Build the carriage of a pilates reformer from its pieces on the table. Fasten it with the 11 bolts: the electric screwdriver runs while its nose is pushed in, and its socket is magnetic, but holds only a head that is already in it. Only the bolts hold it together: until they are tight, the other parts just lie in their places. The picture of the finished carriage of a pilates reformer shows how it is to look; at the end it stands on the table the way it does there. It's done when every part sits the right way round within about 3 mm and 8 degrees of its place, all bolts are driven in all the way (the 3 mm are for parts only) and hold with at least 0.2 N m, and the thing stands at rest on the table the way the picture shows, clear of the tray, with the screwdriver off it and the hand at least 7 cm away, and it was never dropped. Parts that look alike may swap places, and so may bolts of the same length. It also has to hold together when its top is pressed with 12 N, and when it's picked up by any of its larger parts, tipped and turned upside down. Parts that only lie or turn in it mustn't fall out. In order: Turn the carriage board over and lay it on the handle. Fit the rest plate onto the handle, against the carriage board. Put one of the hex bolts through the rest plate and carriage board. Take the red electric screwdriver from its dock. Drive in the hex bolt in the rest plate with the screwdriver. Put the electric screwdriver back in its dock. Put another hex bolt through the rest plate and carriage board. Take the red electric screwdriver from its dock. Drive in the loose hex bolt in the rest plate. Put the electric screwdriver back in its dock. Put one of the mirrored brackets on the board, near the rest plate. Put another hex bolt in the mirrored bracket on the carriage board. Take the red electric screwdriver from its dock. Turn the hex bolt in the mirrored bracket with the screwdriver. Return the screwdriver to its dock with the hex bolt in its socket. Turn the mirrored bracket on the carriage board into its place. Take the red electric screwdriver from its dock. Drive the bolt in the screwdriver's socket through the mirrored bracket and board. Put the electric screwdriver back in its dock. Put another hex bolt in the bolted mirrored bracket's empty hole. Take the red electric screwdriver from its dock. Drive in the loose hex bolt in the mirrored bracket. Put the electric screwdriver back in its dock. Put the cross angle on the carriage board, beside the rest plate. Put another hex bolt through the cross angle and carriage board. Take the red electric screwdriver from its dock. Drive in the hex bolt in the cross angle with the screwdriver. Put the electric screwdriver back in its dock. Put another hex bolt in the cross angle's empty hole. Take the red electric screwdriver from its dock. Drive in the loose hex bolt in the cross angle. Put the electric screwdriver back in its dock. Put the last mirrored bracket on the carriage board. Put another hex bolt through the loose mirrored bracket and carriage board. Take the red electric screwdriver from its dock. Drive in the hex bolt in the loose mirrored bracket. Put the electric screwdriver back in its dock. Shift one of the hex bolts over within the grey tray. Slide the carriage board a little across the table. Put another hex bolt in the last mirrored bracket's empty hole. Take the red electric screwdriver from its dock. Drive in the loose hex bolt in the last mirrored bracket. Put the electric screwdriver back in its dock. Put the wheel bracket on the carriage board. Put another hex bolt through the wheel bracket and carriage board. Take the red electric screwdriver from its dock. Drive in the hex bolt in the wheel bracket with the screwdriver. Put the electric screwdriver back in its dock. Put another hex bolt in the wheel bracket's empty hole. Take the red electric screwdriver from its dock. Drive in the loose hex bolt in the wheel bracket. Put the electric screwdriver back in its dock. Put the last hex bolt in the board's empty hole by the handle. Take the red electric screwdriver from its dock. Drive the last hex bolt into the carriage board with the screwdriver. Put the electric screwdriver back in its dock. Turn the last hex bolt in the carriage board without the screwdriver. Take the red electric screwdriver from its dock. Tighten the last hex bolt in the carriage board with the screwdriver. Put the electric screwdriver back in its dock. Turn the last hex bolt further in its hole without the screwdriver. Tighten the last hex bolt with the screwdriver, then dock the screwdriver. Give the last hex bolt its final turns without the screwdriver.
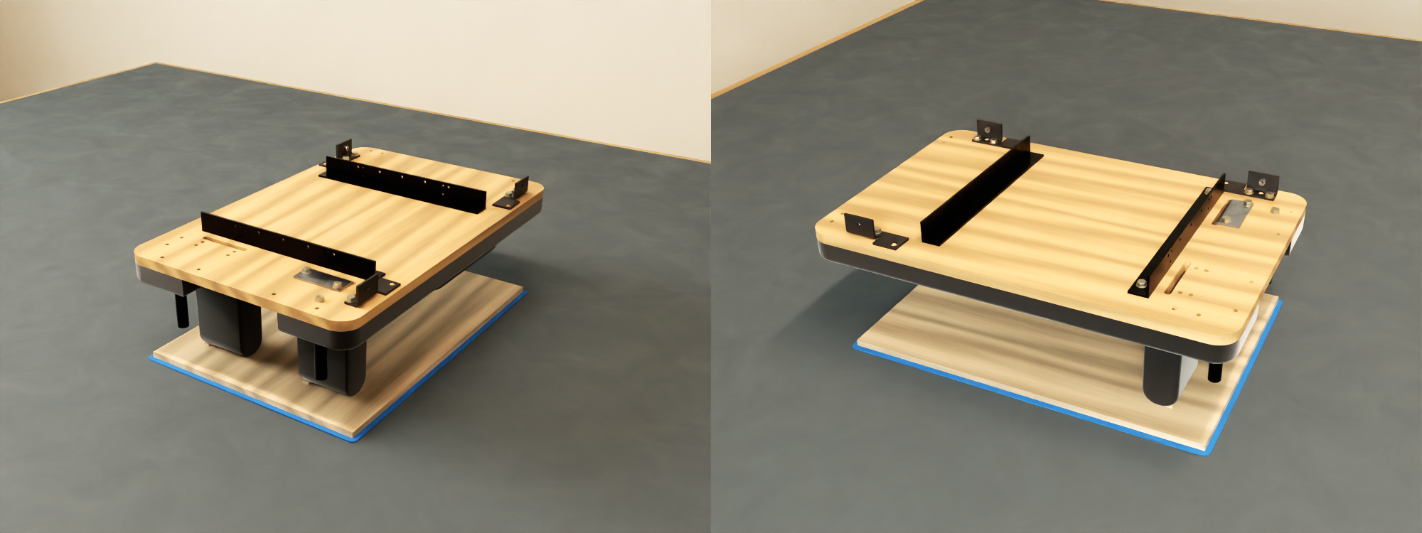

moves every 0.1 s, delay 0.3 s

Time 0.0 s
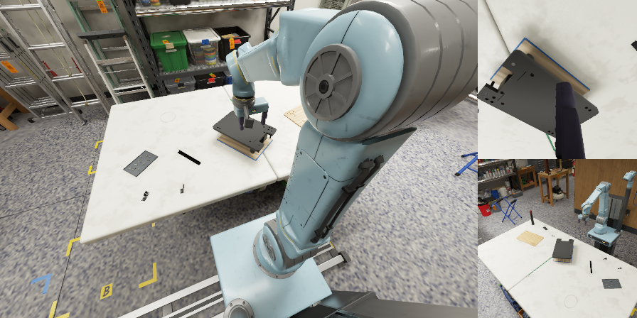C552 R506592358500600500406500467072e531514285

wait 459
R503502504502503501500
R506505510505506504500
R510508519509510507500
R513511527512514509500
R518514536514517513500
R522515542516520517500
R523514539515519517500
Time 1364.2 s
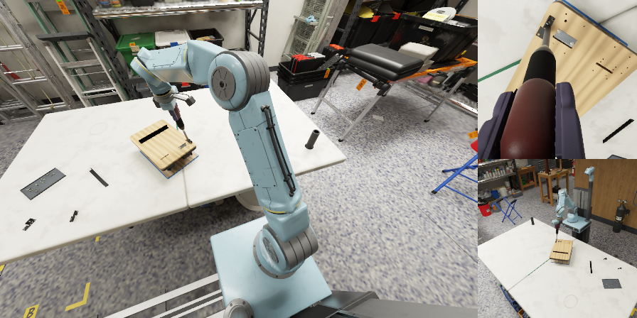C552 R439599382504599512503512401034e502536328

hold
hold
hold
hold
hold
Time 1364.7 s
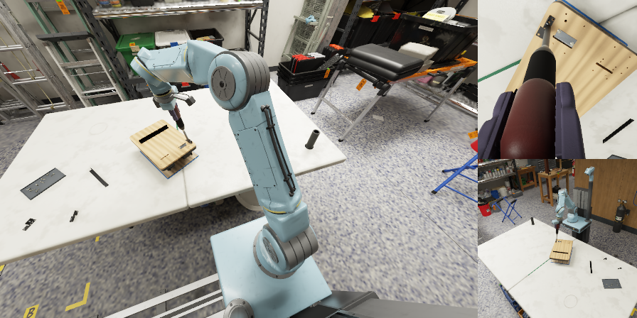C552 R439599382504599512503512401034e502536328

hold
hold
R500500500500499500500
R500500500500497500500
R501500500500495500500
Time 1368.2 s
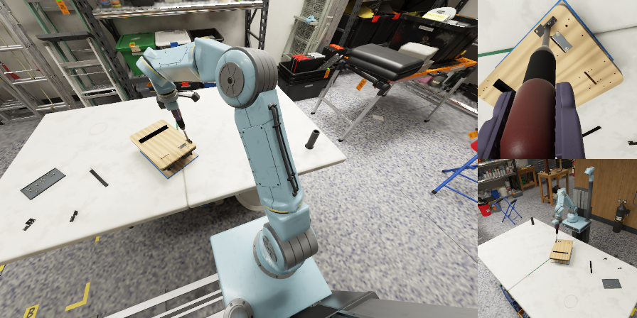C552 R442599382501599512529511405034e506535329

hold
hold
hold
hold
hold
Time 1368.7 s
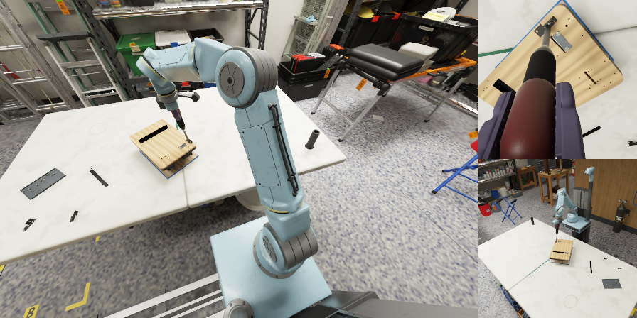C552 R442599382501599512529511405034e506535329

hold
R500500500500499500500
R501501501500496500500
R502501501500495501500
R502501500500495501500
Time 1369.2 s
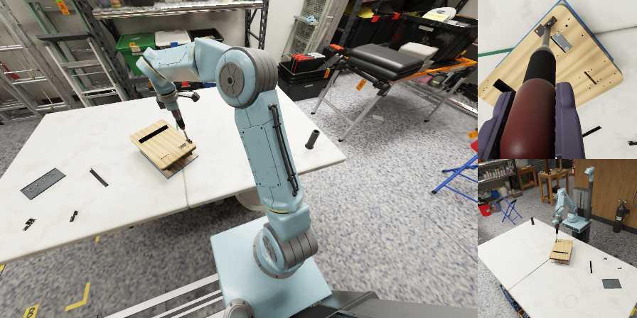C552 R442599382501599512529511405034e506535329

R500500500500494500500
R500500500500494500500
R501500500500494501500
R501500500500494501500
R501500500500494501500
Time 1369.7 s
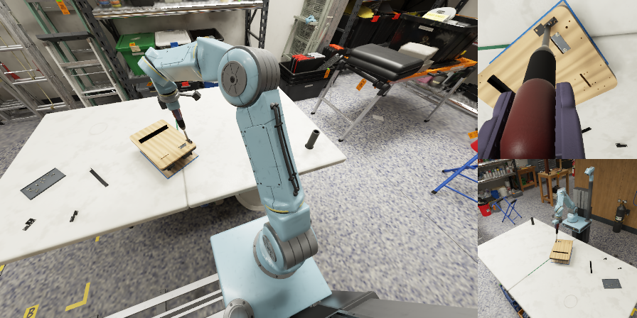C552 R442599383500599512538511408034e507535329

R501500500500494501500
R501500501500494501500
R501500501500494501500
R501500500500495501500
R501500500
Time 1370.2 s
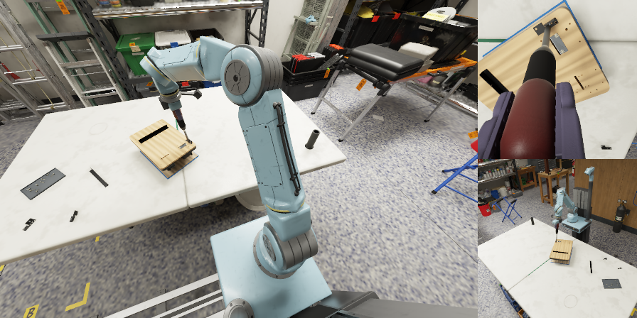C552 R443599383499599512548511413034e508534329

hold
hold
hold
hold
hold
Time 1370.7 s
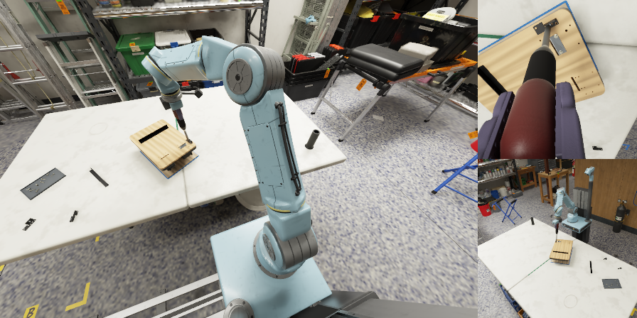C552 R444599383498599512553511416034e509534329

hold
hold
hold
hold
hold
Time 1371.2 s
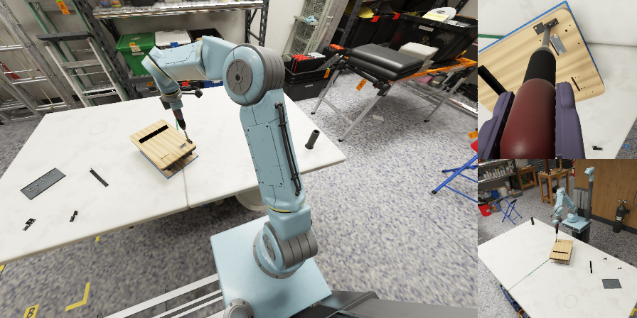C552 R444599383498599512553511416034e509534329

hold
hold
hold
hold
hold
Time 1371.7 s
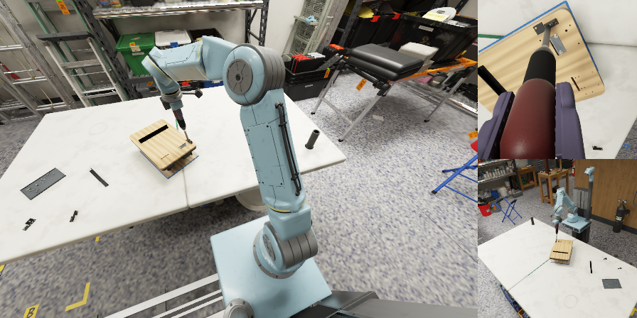C552 R444599383498599512553511416034e509534329

hold
hold
hold
hold
hold
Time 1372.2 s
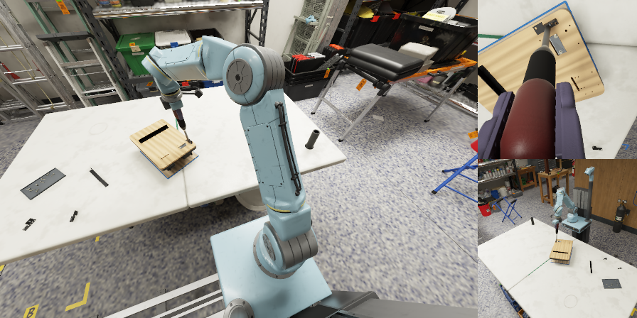C552 R444599383498599512553511416034e509534329

hold
hold
hold
hold
hold
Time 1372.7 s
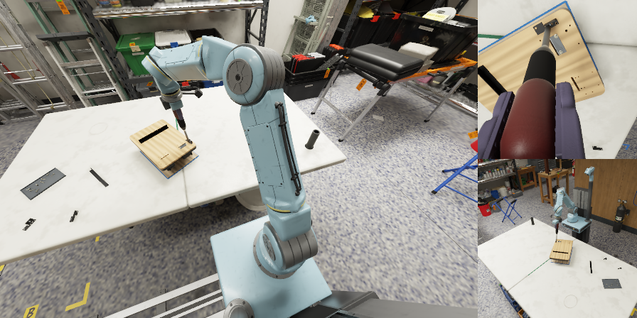C552 R444599383498599512553511416034e509534329

hold
hold
hold
hold
hold
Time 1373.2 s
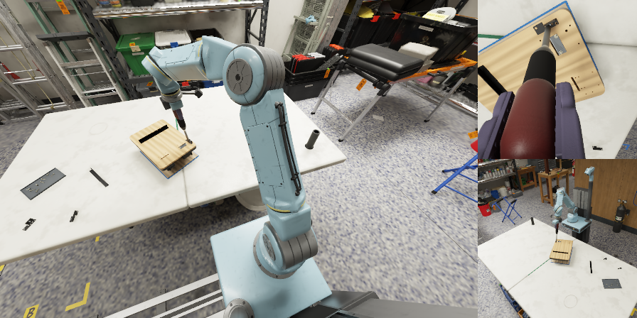C552 R444599383498599512553511416034e509534329

hold
hold
hold
hold
hold
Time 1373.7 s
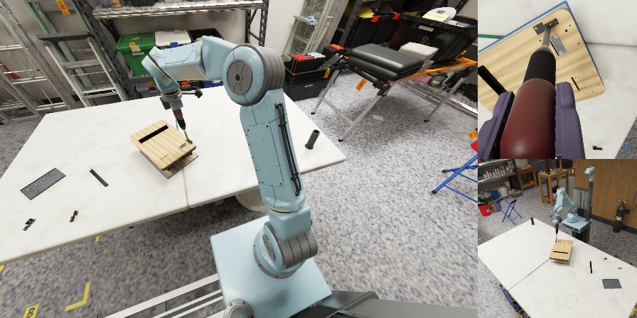C552 R444599383498599512553511416034e509534329

hold
hold
hold
hold
hold
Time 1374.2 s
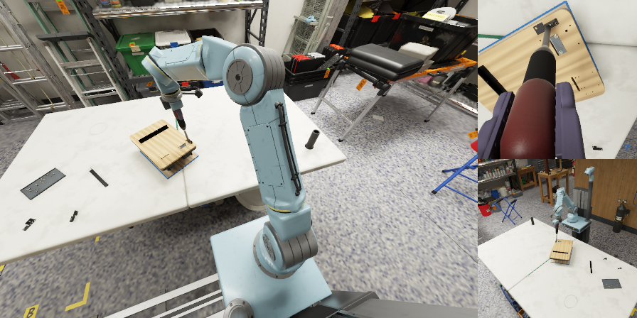C552 R444599383498599512553511416034e509534329

hold
hold
hold
hold
hold
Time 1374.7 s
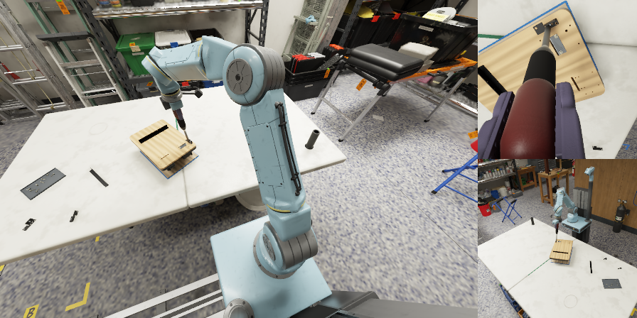C552 R444599383498599512553511416034e509534329

hold
hold
hold
hold
R500501500500498501500
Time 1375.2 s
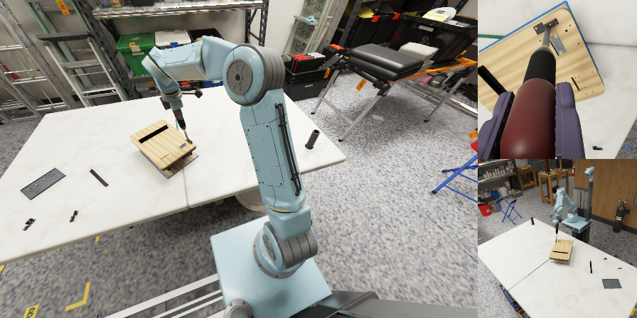C552 R444599383498599512553511416034e509534329

R500501500500496501500
R501500501500494501500
R501500502500494501500
R501500502500494501500
R500500501500494501500
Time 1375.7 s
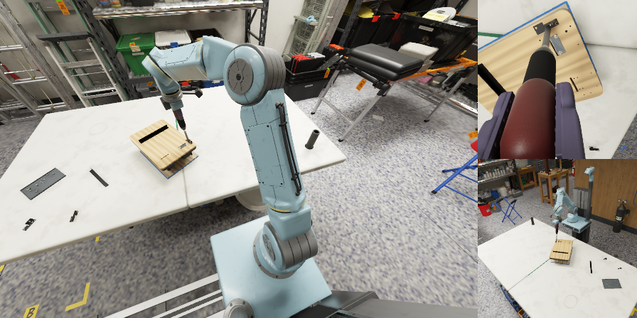C552 R444599383498599512556511418034e509534329

R500500501500494501500
R501500502500494501500
R501500502500494501500
R500500501500494501500
R500500501501494501500
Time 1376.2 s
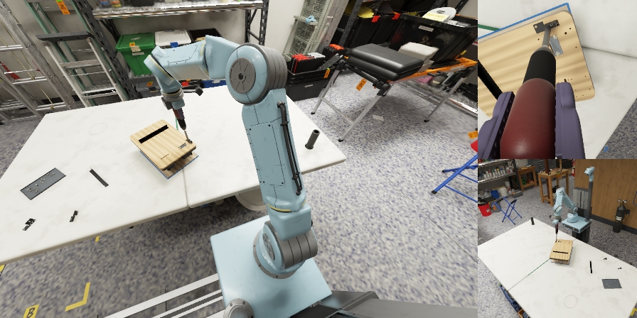C552 R445599384497599511565511425034e511535330

R501500501500495502500
R501501501500494502500
R500501501500494501500
R500500501500494501500
R501501502500494502500
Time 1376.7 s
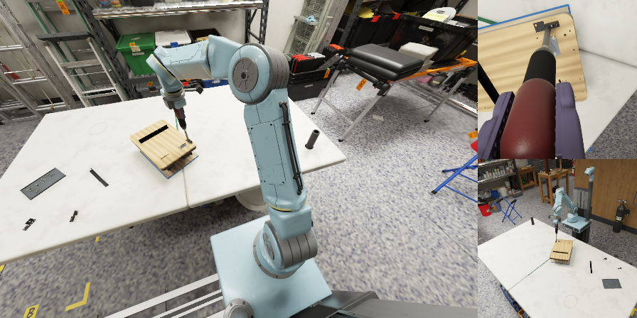C552 R445599385496599511572511432034e512535331

R501501502500494502500
R501501501500494502500
R501501502500494502500
R500500502500494502500
R500500502500494501500
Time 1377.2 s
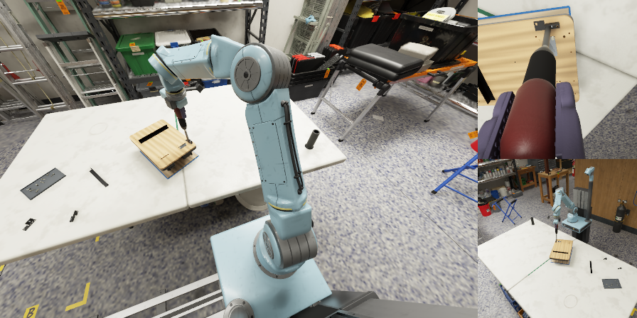C552 R446599385495599510580510440034e513535332

R500501501500494501500
R500501501500495502500
R500500502500494502500
R500500502500494501500
R500500501500494501500
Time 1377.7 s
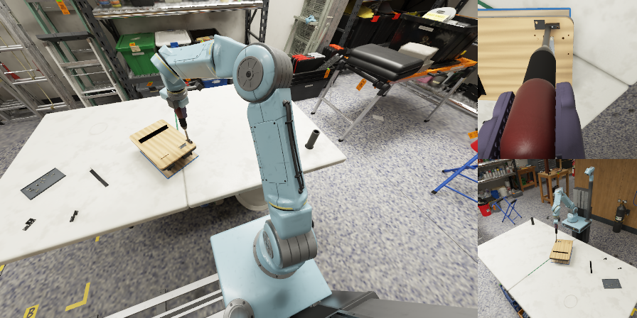C552 R447599386494599510586511450034e514535333

R500500501500494502500
R500499501500494502500
R500499502499494501500
R501499502499494501500
R501499501500495502500
